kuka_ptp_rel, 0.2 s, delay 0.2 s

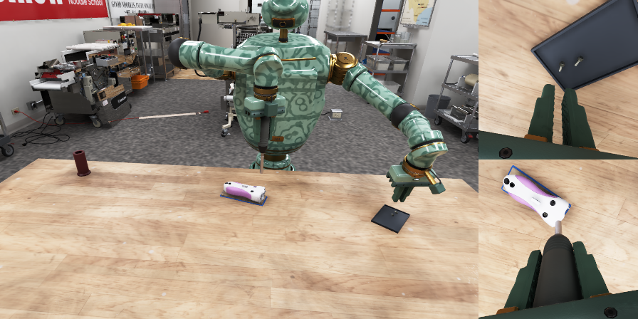R joints 118 21 -99 93 138 -105 73, 508 -64 989, 0 0 -100, -50 87 0, 32. L joints 69 41 -51 69 123 -143 -99, 541 363 818, -27 1 -96, 9 -100 -3, 10. Torso joints 248. Base. Camera 1326 -76 1326, -89 -6 -45, -8 100 1

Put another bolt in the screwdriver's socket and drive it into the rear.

R: GRIP(21.9)
L: PTP_REL {A1 -0.04, A2 -0.18, A3 0.12, A4 -0.54, A5 -0.04, A6 0.10, A7 -0.34}
